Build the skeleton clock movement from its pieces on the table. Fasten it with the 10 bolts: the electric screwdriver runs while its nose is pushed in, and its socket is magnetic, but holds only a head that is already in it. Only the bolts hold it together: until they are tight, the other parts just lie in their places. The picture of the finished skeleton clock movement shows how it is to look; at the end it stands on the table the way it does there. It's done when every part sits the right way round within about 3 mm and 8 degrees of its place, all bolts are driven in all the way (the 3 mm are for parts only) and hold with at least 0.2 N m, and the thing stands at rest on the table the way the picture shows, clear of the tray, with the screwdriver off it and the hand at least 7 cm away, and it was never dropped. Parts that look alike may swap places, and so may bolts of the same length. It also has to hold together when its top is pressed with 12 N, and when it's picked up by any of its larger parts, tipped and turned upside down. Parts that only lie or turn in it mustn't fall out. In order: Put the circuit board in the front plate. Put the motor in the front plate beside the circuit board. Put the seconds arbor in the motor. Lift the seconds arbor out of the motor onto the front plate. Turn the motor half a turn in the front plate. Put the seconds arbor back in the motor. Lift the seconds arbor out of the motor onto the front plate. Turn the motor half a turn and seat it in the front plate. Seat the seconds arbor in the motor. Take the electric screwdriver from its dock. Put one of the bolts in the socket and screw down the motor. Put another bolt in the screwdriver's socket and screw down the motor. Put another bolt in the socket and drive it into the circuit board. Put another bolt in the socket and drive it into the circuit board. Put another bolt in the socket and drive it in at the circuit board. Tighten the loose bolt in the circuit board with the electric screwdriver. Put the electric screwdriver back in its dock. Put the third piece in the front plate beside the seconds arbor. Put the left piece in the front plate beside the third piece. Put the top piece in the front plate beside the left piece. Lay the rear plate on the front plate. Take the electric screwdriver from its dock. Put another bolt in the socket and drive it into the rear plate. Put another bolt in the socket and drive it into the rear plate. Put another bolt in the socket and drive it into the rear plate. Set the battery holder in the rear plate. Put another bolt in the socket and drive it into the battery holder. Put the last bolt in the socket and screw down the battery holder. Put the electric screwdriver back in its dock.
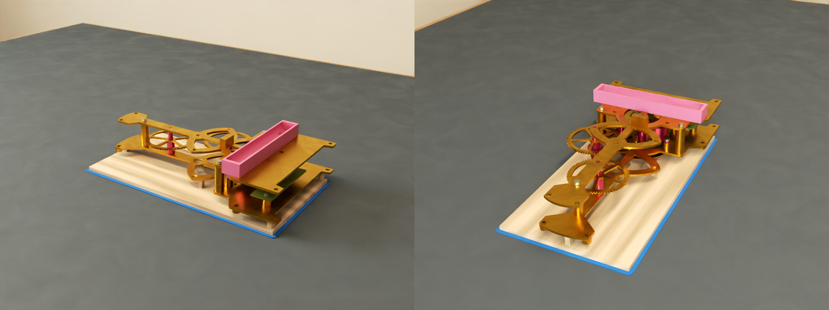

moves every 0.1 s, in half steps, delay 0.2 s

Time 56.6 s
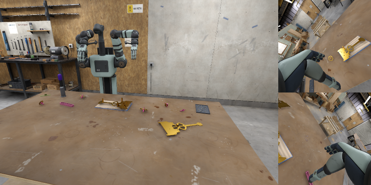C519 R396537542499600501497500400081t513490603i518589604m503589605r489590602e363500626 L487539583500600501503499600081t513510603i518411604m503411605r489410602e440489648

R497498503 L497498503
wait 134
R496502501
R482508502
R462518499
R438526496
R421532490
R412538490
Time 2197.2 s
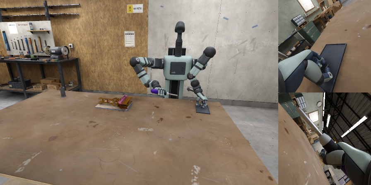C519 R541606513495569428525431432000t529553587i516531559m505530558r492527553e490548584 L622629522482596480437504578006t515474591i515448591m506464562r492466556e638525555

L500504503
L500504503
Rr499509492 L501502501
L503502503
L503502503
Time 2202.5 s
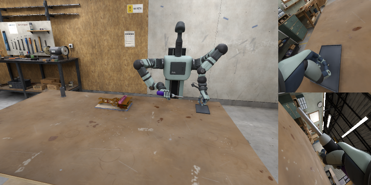C519 R554610511495569428525431432000t529553587i516530559m505530558r492527553e501554574 L621623522465594507456477587000t514467590i516457592m506463553r491463547e667520560

R533508504501500499500 L499494499517514514500
R534510502 L499494499517514514500
R531508502e524522487 L499494499517516514500
R531506502 L500496500516516512500e524518501
R530508504 L499496501514516514500
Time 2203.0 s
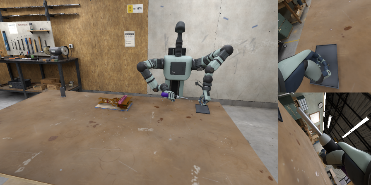C519 R563613510496569428525431432000t529553587i516530559m505530558r492527553e508558570 L620622522457586527473459587000t514467590i516457592m506463553r491463547e676523562

R530508504 L497496503517514514500
R533502501 L496490499517516514500
R531508502 L496496499516516512500t503487492
R530508504 L497498497516514512500
R527506504 L497498500516514512500
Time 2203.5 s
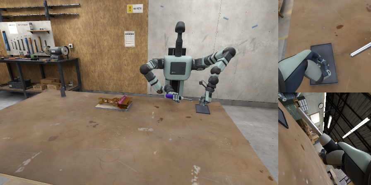C519 R572616509496569428525431432000t529553587i516530559m505530558r492527553e515562567 L619620522452573548493442581000t514467590i516457592m506463553r491463547e680528562

R524504504 L497496500514512511500
R521502507 L496496501510510510500
R517502508r499509492 L497496503507508507500
R513502507 L499498501507506504500
R510502507 L499498501507506504500
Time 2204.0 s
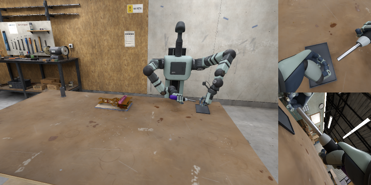C519 R578618509496569428525431432000t529553587i516530559m505530558r492527553e521564564 L619619522452562561507433574000t515467590i516457592m506463553r491463547e680531559

R506500506 L499498501504504504500
R504498504i502507488m500508490 L499498501503502503500
hold
Rr500509493
hold
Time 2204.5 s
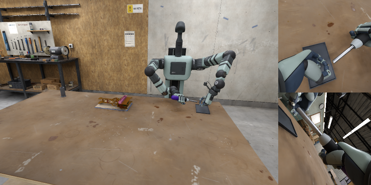C519 R580618509495569428525431432000t529553587i517530559m504530558r492527553e522564564 L619619522452558566511430570000t515467590i516457592m506463553r491463547e679533558

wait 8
Ri501508489
hold
hold
hold
hold
hold
hold
hold
Rr499509493
hold
hold
hold
R500498506
R509502505
R516506507
R513504507
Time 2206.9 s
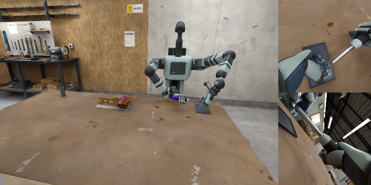C519 R581619509496569428525431432000t529553587i517531559m504530558r492527553e523565564 L619619522452558566511430570000t515467590i516457592m506463553r491463547e679533558

R507500507
R504498507
R504498507
Ri501507488
R503496506
